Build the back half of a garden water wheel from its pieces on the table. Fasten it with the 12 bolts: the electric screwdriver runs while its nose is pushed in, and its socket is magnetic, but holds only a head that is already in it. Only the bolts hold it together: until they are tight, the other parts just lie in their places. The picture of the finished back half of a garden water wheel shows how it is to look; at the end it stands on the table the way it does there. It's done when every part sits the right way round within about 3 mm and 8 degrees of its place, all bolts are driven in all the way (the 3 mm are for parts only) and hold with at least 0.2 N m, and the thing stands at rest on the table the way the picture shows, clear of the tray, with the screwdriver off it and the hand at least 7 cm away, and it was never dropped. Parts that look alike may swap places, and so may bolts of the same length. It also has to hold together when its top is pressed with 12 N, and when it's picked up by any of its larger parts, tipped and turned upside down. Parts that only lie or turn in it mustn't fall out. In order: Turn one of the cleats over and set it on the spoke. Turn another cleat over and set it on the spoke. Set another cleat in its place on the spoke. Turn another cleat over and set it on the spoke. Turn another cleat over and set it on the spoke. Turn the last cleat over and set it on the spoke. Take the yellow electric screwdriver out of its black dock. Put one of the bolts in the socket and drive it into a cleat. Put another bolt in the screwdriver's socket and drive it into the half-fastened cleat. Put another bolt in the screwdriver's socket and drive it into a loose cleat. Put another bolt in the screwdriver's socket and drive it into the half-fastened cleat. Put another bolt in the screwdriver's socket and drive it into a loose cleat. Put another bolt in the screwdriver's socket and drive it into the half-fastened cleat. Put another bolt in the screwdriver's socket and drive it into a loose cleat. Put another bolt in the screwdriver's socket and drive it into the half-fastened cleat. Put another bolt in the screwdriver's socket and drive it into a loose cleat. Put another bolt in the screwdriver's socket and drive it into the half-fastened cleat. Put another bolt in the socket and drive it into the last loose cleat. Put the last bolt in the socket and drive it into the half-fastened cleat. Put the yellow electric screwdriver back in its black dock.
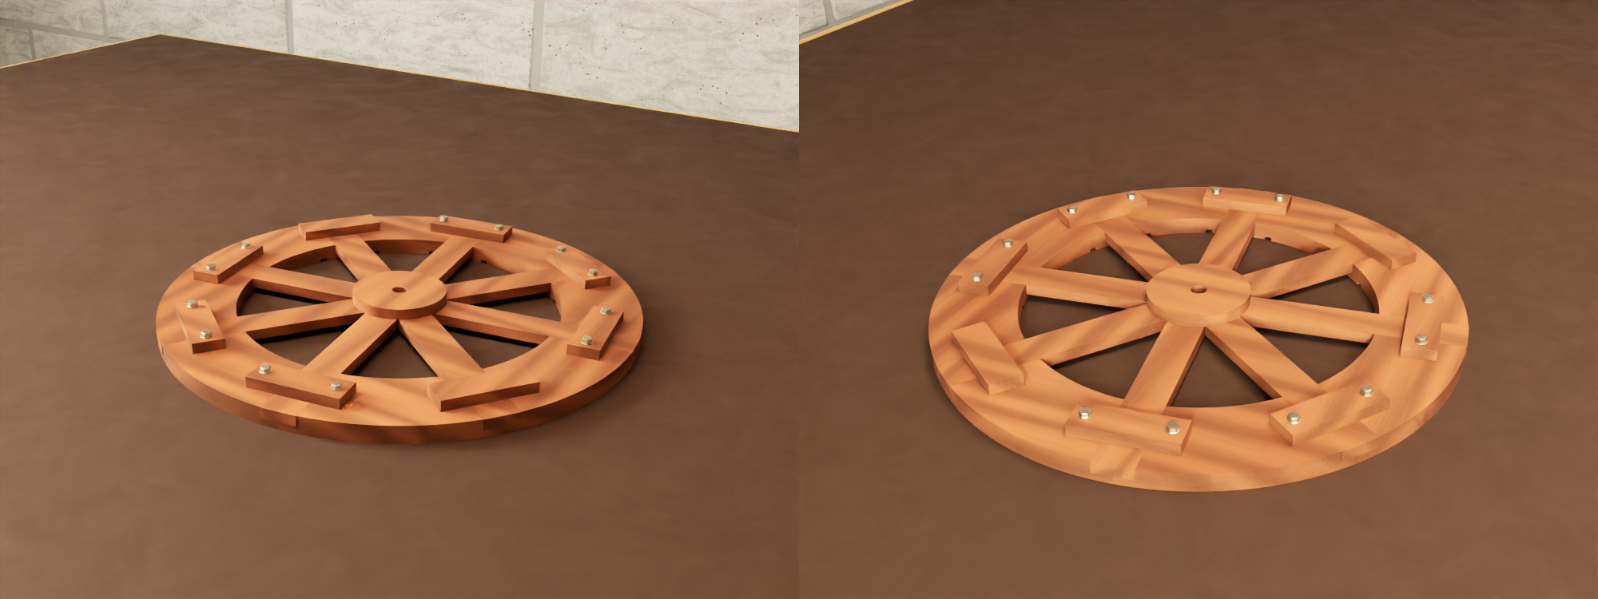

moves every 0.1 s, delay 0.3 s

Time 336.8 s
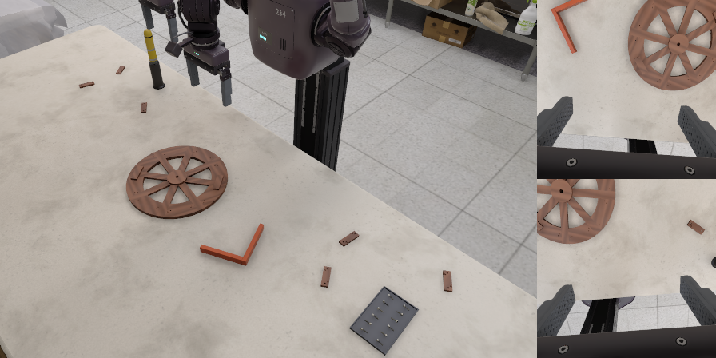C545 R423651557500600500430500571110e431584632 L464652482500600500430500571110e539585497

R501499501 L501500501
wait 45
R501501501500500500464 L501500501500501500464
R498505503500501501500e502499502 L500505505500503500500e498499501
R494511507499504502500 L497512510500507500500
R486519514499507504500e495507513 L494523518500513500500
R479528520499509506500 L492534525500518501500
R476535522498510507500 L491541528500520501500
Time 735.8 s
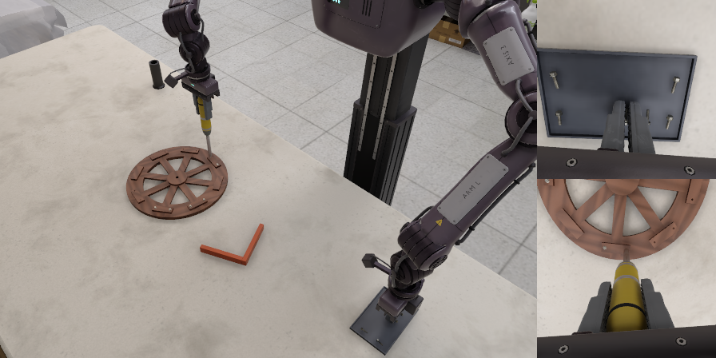C545 R452698523500600501427500569029e455598589 L570743384500600500571500571002e613614403

hold
hold
hold
hold
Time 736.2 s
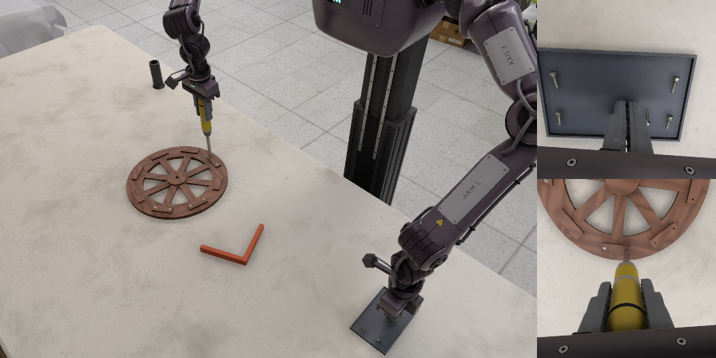C545 R452699523500600501427500569029e455598589 L571743384500600500571500571001e613614403

hold
R501504502 L500497501
L500494502
R501504502 L500490502
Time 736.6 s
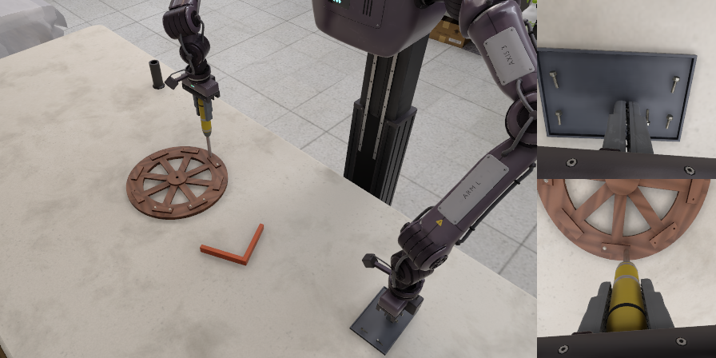C545 R452699523500600501427500569029e455598589 L571743384500600500570500571001e613614403

L500486501
L500486500
L500490500
R500504502 L500495501
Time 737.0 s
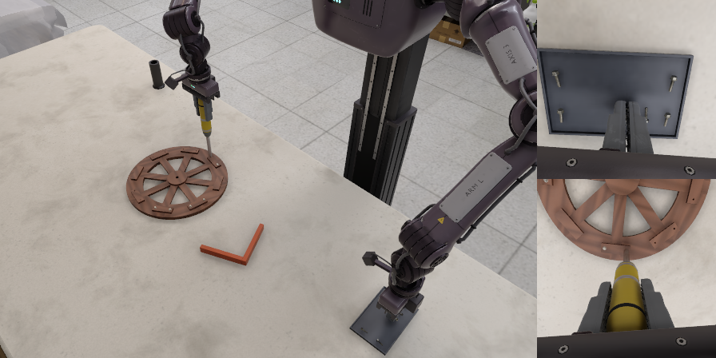C545 R452699523500600501427500569029e455598589 L570740384500600500571500571001e615611403

L500498501
R501504502
hold
hold
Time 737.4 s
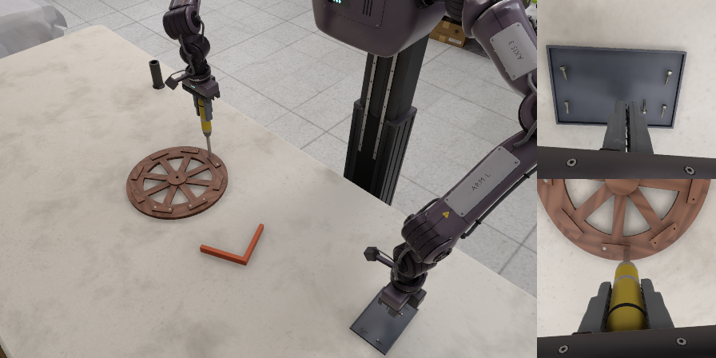C545 R451699523501600501427500569029e455598589 L570736384500600500570500571001e616610402

L500499501
hold
R501504502
hold
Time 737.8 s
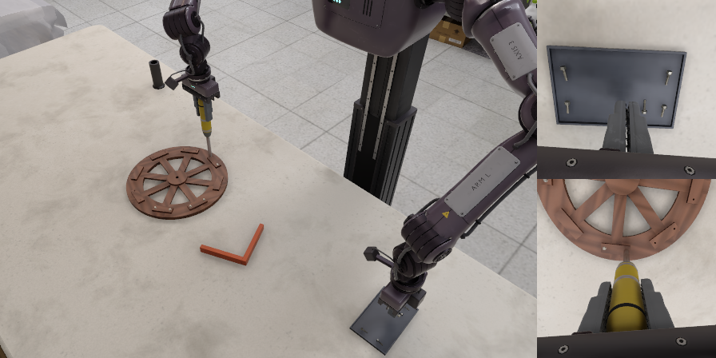C545 R452700523500600501427500569029e455598589 L570736384500600500570500571001e616610402

hold
R501504501
hold
hold
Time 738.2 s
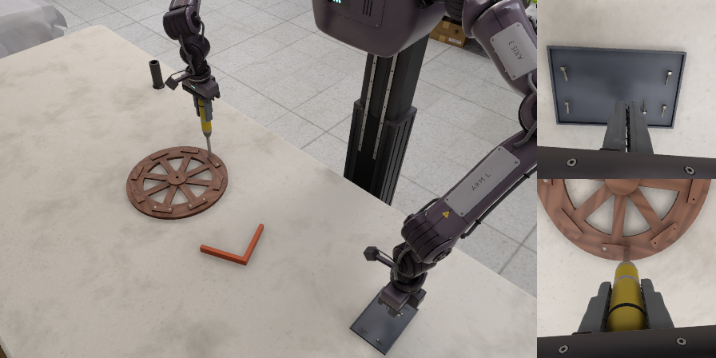C545 R452700523500600501427500569029e455598589 L570736384500600500570500571001e616610402

R501505502
hold
hold
hold
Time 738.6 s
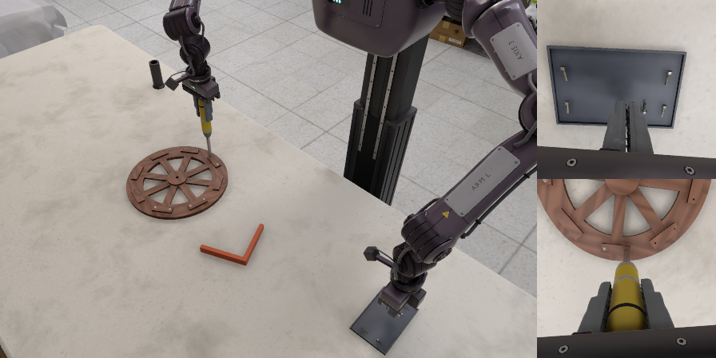C545 R452700523500600501427500569029e455598589 L570736384500600500570500571001e616610402

hold
hold
R501504501
hold
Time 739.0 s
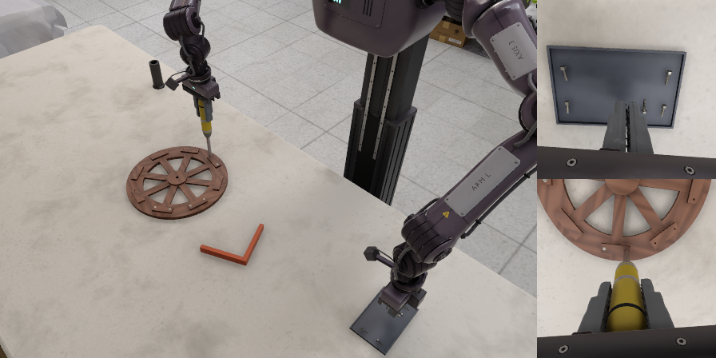C545 R452700523500600501427500569029e455599589 L570736384500600500570500571001e616610402

hold
hold
R500504501
hold
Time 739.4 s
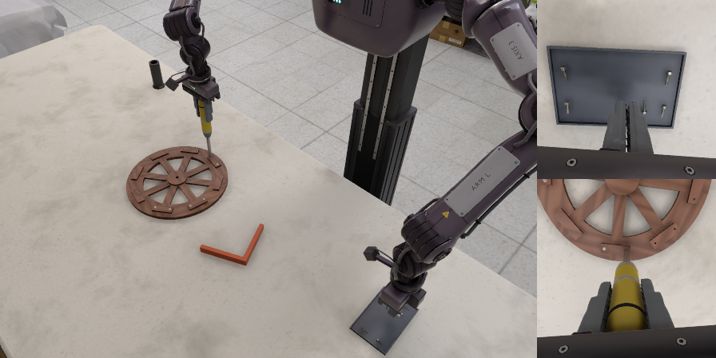C545 R452700523500600501427499569029e455599589 L570736384500600500571500571001e616610402

hold
R501504502
hold
hold
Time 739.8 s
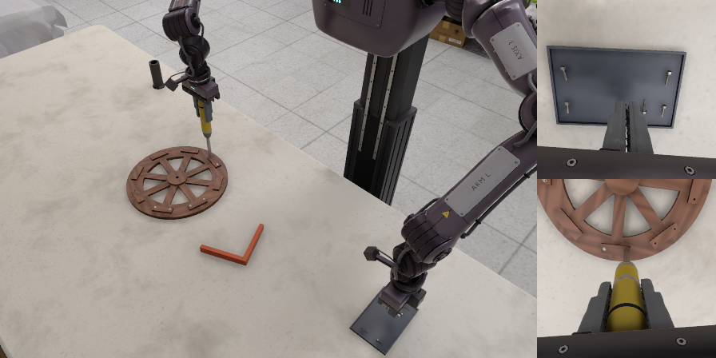C545 R451700523501600501427500569029e455599589 L570736384500600500571500571001e616610402

hold
hold
hold
hold
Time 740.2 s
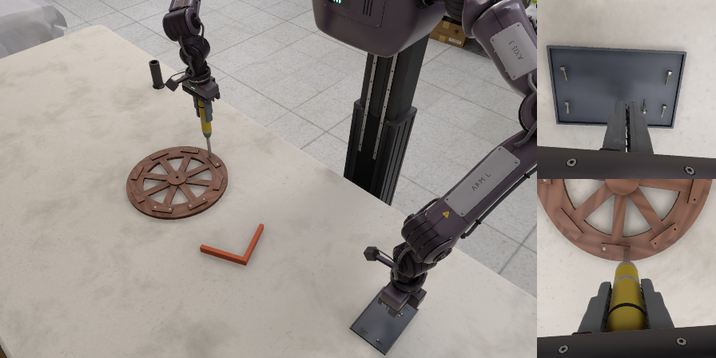C545 R451700523500600501427500569029e455599589 L570736384500600500570500571001e616610402

hold
hold
hold
hold
hold
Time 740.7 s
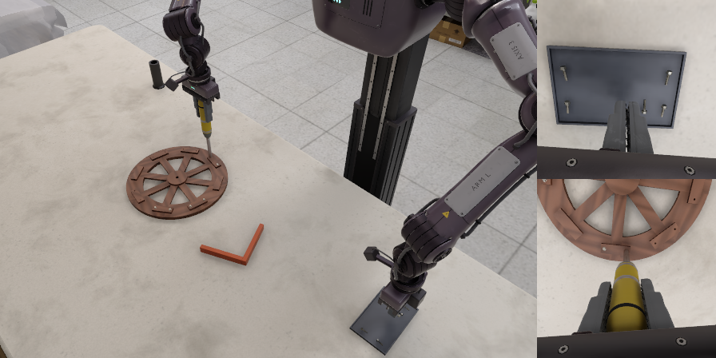C545 R451700523500600501427500569029e455599589 L570736384500600500570500571001e616610402

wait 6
R500504502 L499499501500501500500
R495501506497500497500 L495498504500504501500
R489498511494500494500 L489497509501509503500
R485500515492500491500 L479494517502519505500
R484504517491500491500 L470491524503527507500
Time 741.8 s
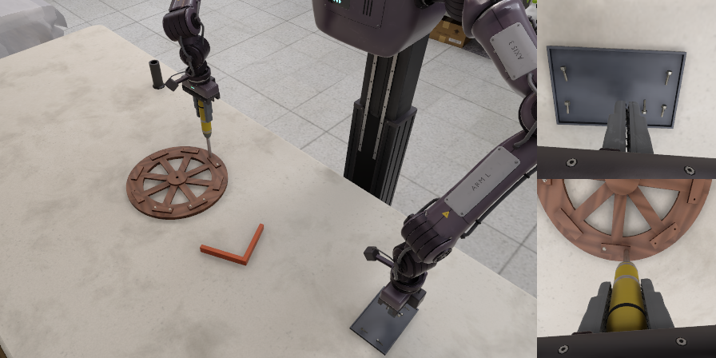C545 R451700523501600500427501569029e455598590 L570736384499600501571500570001e616610402

R484505517490500491500 L463491530504533509500
R484506516491500491500 L460491533505536510500e483499495
R486507515491500491500 L457489533504538512500
R488505514491500491500 L458488532503538513500
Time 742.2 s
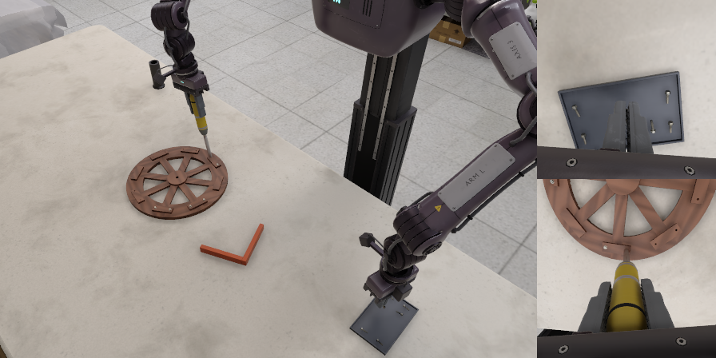C545 R445700529517597486429522567029e459592596 L559734393492600506590505544001e614609401

R492497511494500494500 L460489532501537515500
R497489505497500497500 L461491531500536516500
R503487496 L462492532499536517500e476501498
R507490488499501501500 L461492533499537518500
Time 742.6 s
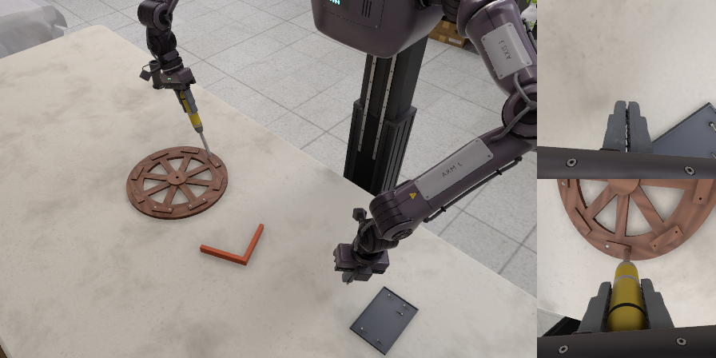C545 R439703535532590472434543562029e459593597 L540729407481596519597521488001e607609400

R509488478498501502500 L459492534498536519500
R512485469498500502500 L458493534496534521500
R514481464498500502500 L458496533495533523500
R516479462498501502500 L459499531494533523500
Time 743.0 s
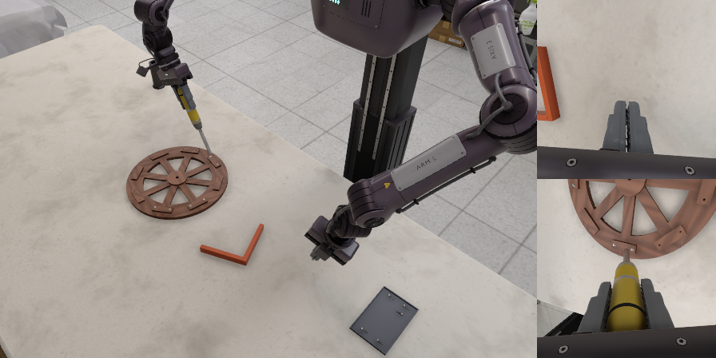C545 R439699533532590469435545561029e460591598 L525726419472591530573540445001e599609399

R516479460498501503500 L460499532493532524500
R515481458498501503500e491505487 L459498532493531525500
R513482456497501503500 L459500532492530526500
R513483456497501503500 L458502531490529527500
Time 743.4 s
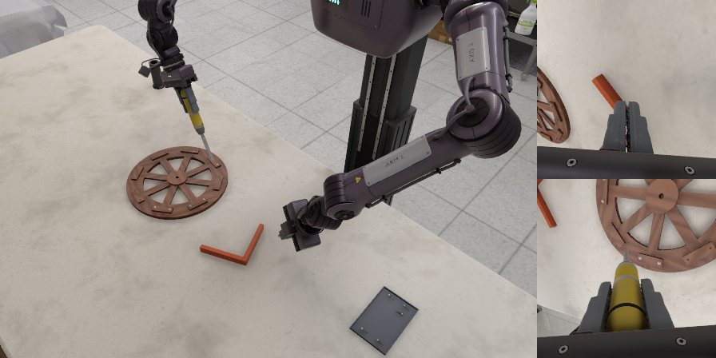C545 R445691516529590467434544561029e458592596 L503724436460581542513550415001e583614402

R514486460498500503500 L459503532489527528500
R514488463498500503500 L460502532489525529500
R514492469498501502500 L465502530490523527500
R513496474498501502500 L470501527491520524500
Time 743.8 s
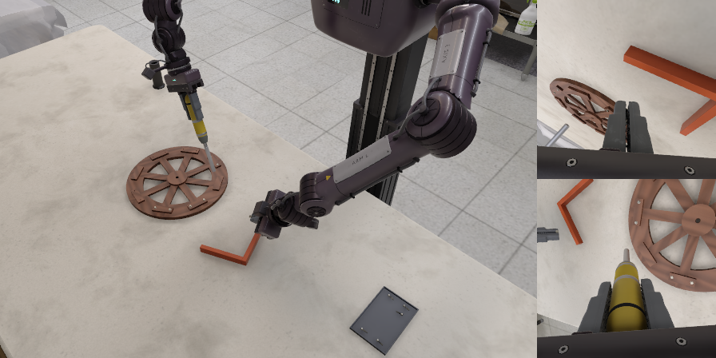C545 R450684499524590464433543560029e455595591 L487725448453572551462536415001e572618408

R510501482 L478500519493515518500
R506505489e495505487 L488500511496509511500
R504505495 L495499504498504505500
R503503497
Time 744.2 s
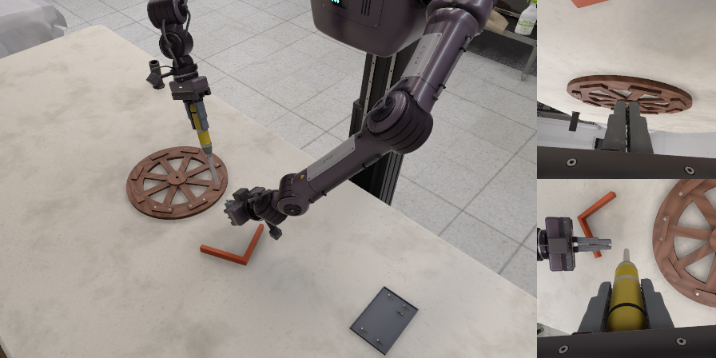C545 R456682484520590461431541560029e451601582 L469726462446559561424498435001e558626422

hold
L502499500
hold
hold
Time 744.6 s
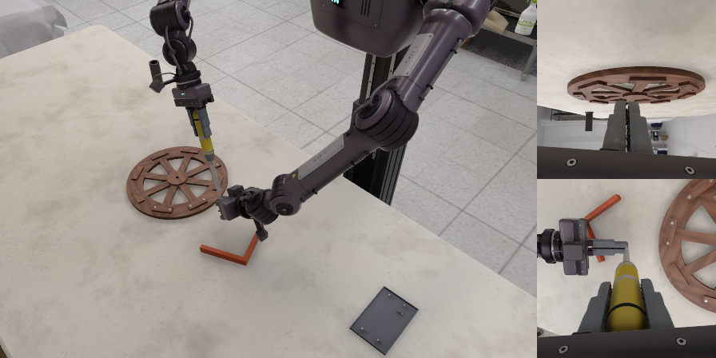C545 R457684481520590461431541560029e451601580 L466726464446557562421490440001e556627423

hold
hold
R502498500
hold
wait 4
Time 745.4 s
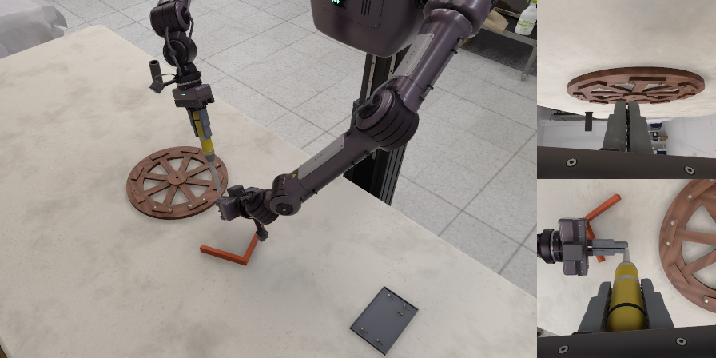C545 R457684481520590461431541560029e451601580 L466726464446557562421491439001e556627423

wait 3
R502501499
R502504498
R502504499 L502498500
R502502499500499501500
R502501499498490504500
R502500499495480509500
R502499500493470514500
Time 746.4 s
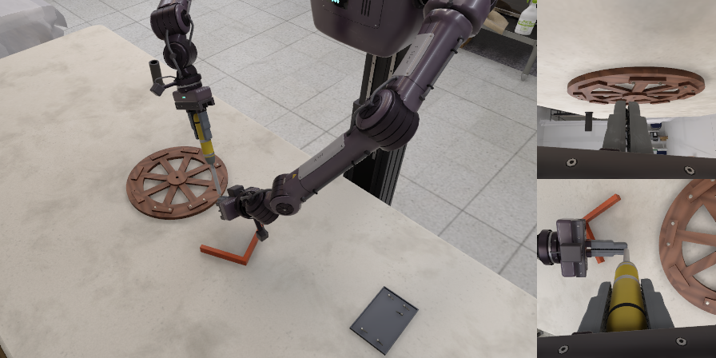C545 R457686481520590461431541560029e450602579 L466726464446557562421491439001e556627423

R503499500491462517500
R503499500490458518500
R503500500491458519500
R502500500492464516500
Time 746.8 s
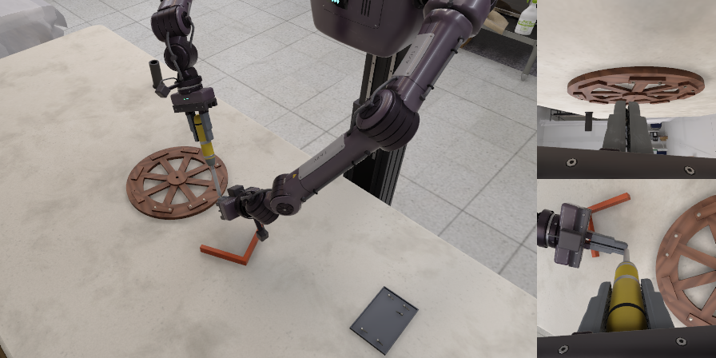C545 R457687481520590461409532528029e450602579 L466726464446557562421491439001e556627423

R502500500494474512500
R502500500500500500500e498499496
R502500500507528488500
R501500500510542482500
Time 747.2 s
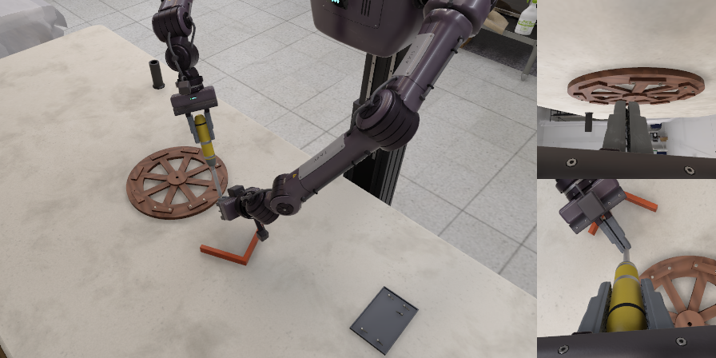C545 R458687480520590460405508470029e450601579 L466727464446557562421491439001e556627423

R501501500510545481500
R501501500510545480500
R501500500510544481500
R502500500508536484500
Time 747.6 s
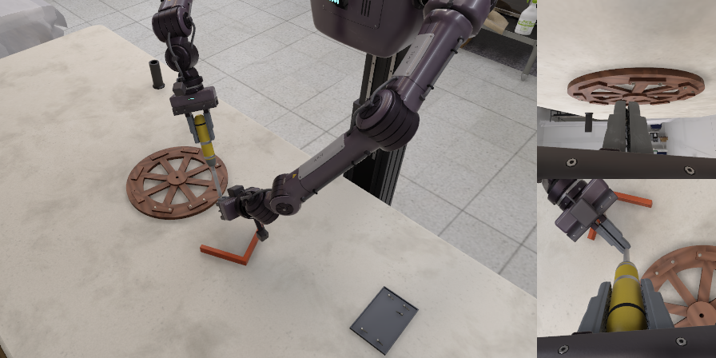C545 R458687480520590461404526512029e450602578 L466726464446557562421491439001e556627423

R502500501506527488500e499501497
R502500501504515494500
R502499500501505498500
L501498500
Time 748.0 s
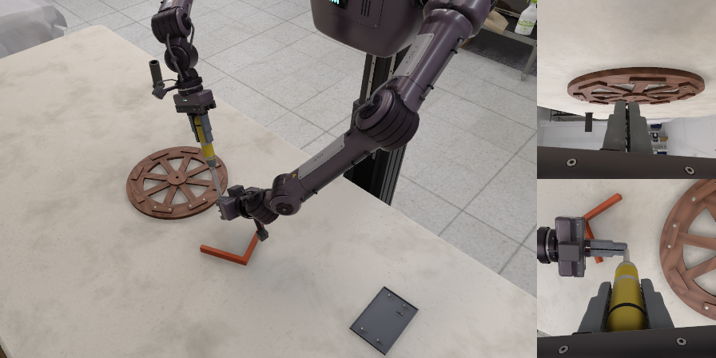C545 R457687480520590461433542561029e451604579 L466726464446557562421491439001e556627423

hold
hold
R502499500500497501500
R502499500498489505500
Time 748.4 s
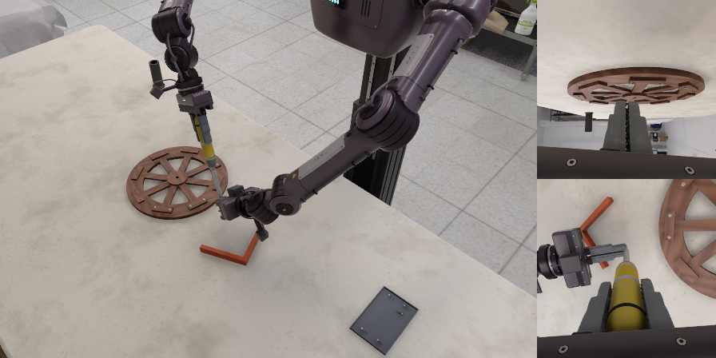C545 R457687480520590461445544571029e451603579 L466726464446557562421491439001e556627423

R502499501496480509500
R502499501494471512500
R502499501493466515500
R502499500492464516500
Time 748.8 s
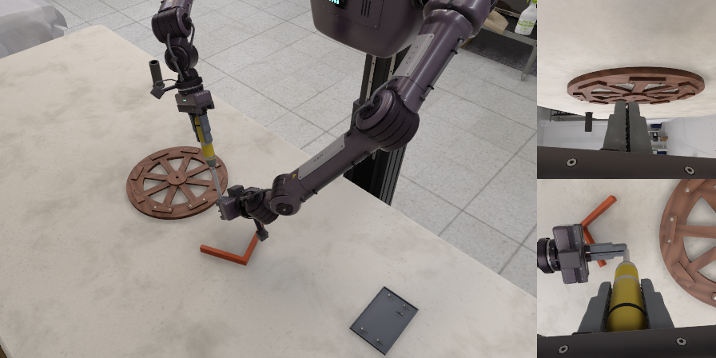C545 R457687480520590461431541560029e450603579 L466726464446557562421491439001e556627423

R502498500493467514500
R502498500497481508500
R502499500
hold
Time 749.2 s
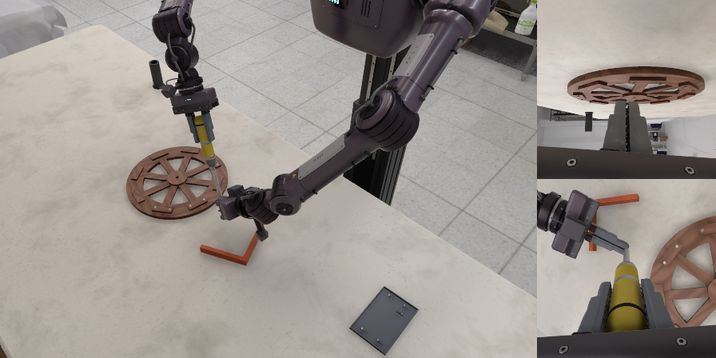C545 R457687481520590461404527512029e450602579 L466726464446557562421491439001e556627423

R502499501500500500500
hold
hold
hold
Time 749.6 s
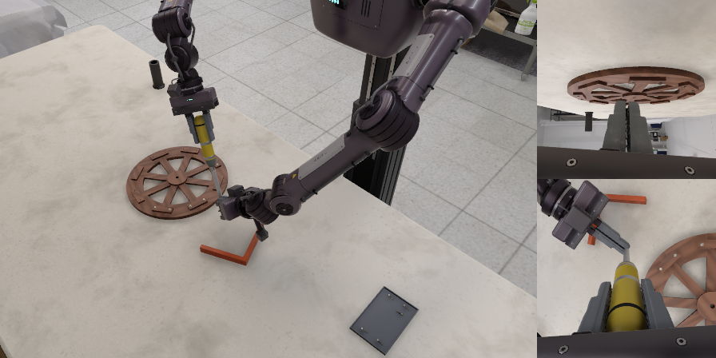C545 R458687480520590461403525508029e450602579 L466726464446557562421491439001e556627423

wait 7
L501499500500500500515
L501499500500500500508
L502499500
hold
R501498499
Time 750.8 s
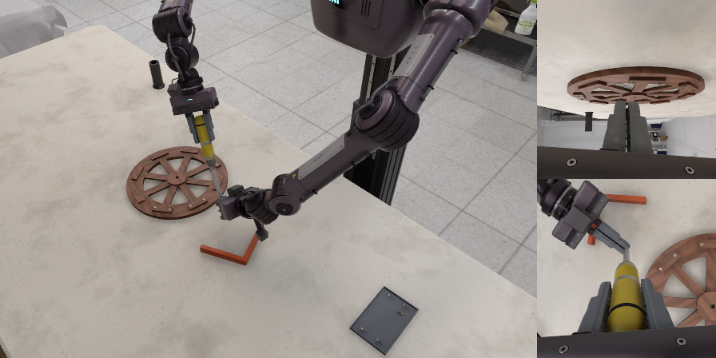C545 R458687480519590461403524508029e450602579 L466726464446557562421491440001e556627423

hold
R501497500
R500495502 L504497498
R496492503501501500500 L507496494501499499500
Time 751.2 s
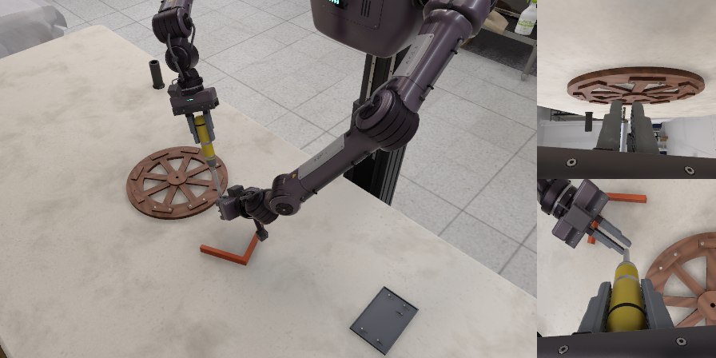C545 R458688480520590461403525507029e450602578 L466726464446557562421491439009e556627423

R485491503504505500500 L515494487502495495500
R472492502507509500500 L525494480504489489500
R459495500509514500500e492498479 L535495473508482481500
R450499499511518501500 L542496471511477475500
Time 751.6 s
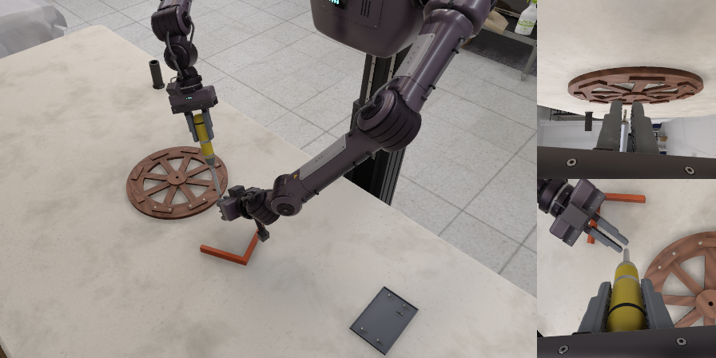C545 R456686481519591462404525509029e450601578 L468726462446557562422493438009e559625419

R446501498512519502500 L545495472512474471500e529480475
R446502499512520502500 L545495473512472470500
R444504501512520503500 L546497470511471471500
R446507502511519504500 L547499468510469472500
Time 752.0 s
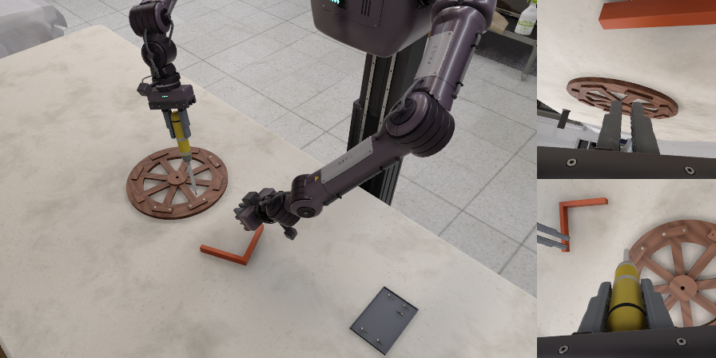C545 R436685481512596473408521534029e446601568 L484724450448567554446523419009e572617407

R457507500508516504500 L546500468509467473500
R469507499506512503500 L546501469508466474500
R483507499504507502500 L547501470507465476500
R494506500 L546501470506465477500
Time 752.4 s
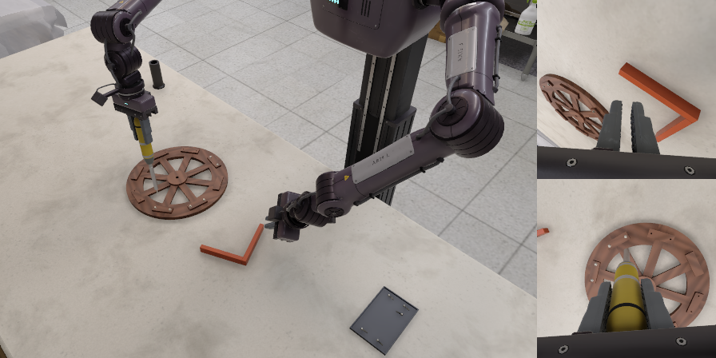C545 R412688481502599488422510562029e444602551 L503722437458579544503549413009e588611400

R500503501 L545502471505464478500
R501500501500500501500 L544504470503462479500e520493499
L543506470502461481500
L543507469501461482500
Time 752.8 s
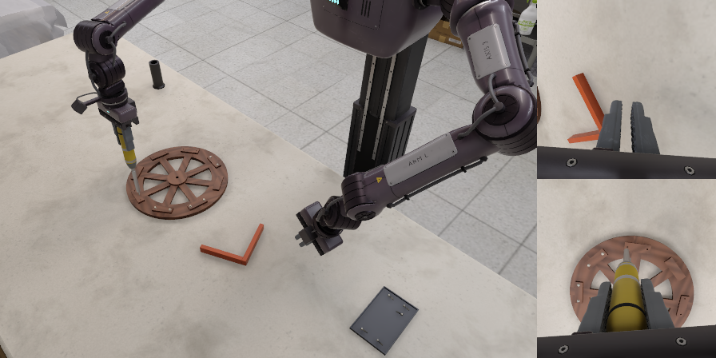C545 R405691480499600492428505569029e445603546 L523723423468589532563545437009e602608399

L545509470500461483500
L547510471499460484500
R502498501 L548511471498459487500
L547513471496459488500
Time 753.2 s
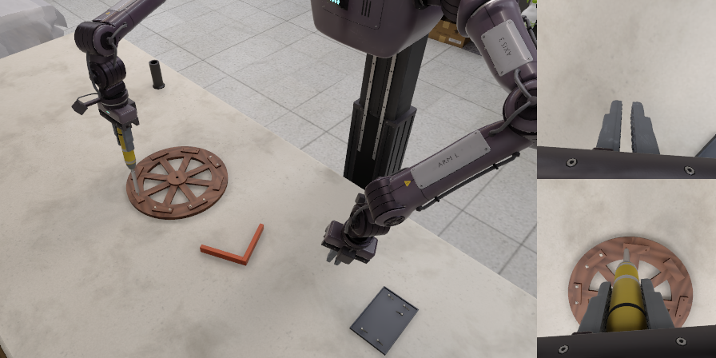C545 R405692480499600492428504569029e445603545 L542726410480596519597523488009e612606400

L546514472495460489500e508502503
L542514474495464490500
L531514481496474493500
L519513489498483495500
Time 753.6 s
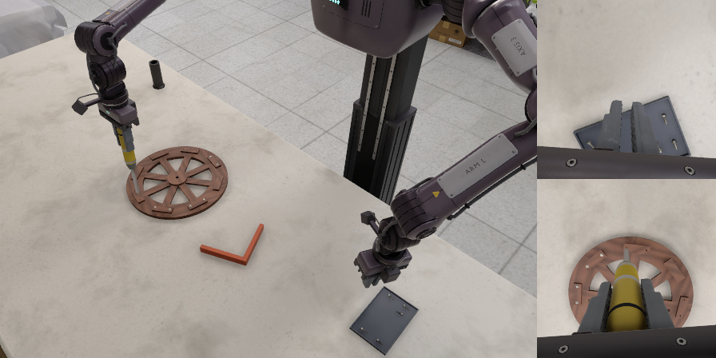C545 R405692480499600492428504569029e445603545 L563731397492599506588505547009e619606402

L508509495499492498500
L502505498
hold
hold
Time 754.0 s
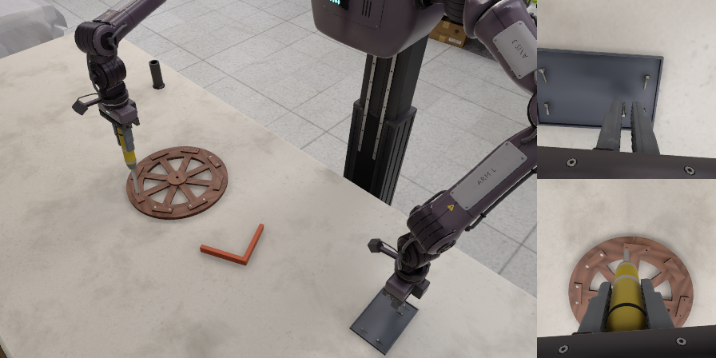C545 R405692480499600492428504569029e445603545 L575738389501600500566500575009e619609403

hold
hold
hold
hold
hold
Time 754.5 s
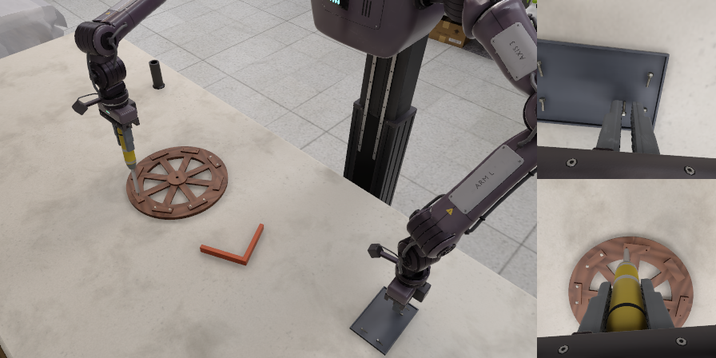C545 R405692480499600492428504569029e445603545 L575739389500600500566500575009e619609403

hold
hold
L501500501
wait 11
R501500501 L500501501
R501503500501500500500 L499504500
R501505499502500499500 L499505500
R501505499502500500500 L499505500
R501504499502500500500 L500505500
R500503499 L501504501
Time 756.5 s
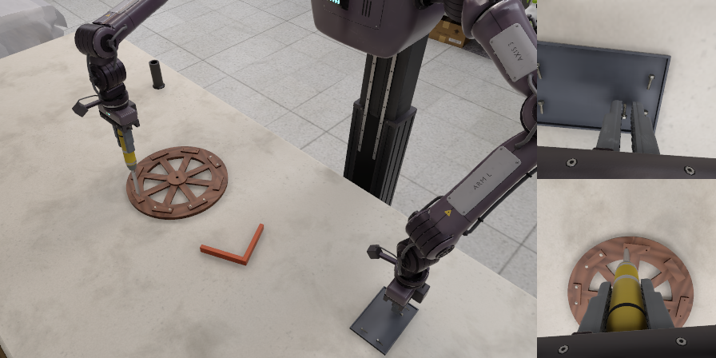C545 R405693480500600494428504569029e445604543 L574740389500600500566500575009e618610403

R500501498501500500500 L501503501
R501500498502500500500 L501502501
R501499498502500500500 L501501501
R501498498502500500500
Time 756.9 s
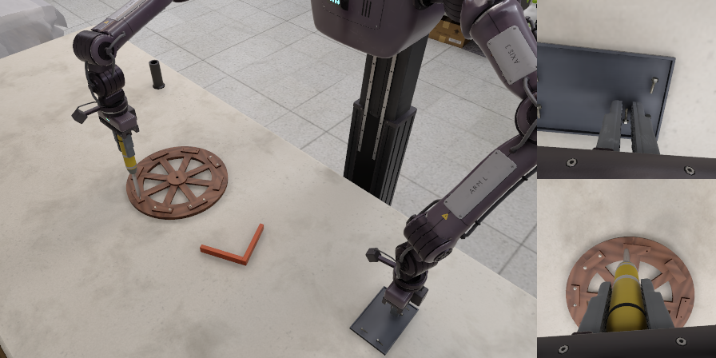C545 R405696478500600496428502569029e446604539 L574742388500600500566500575009e617612403

R501499499
R501501499502500500500
R500501500
hold
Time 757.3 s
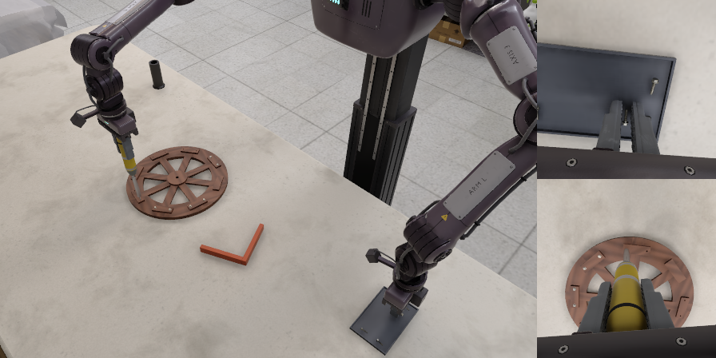C545 R405696477500600499428500569029e447604534 L574743388500600500566500575009e616612403

hold
hold
hold
hold
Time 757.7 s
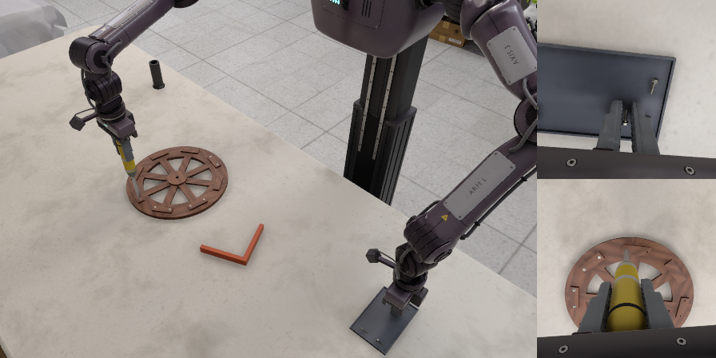C545 R404697477500600501428500569029e447604532 L574743388500600500566500575009e616612403

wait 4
L500500501500500500491
R502501502
R502504503
R501505502
R501504502
